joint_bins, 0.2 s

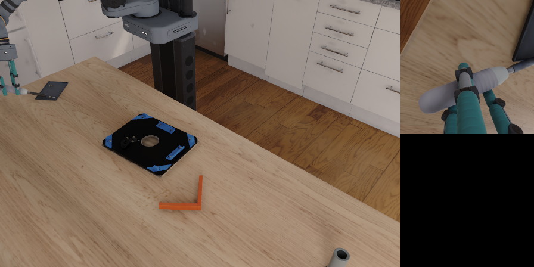R joints 11 13 65 63 12 58 43, 721 -142 806, 23 28 -93, -96 20 -17, 45. Torso joints 731. Base. Camera 1112 1354 1651, -56 -53 -64, -68 73 0

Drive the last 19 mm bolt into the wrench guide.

128 128 128 128 128 128 128 60 128 128 128 128
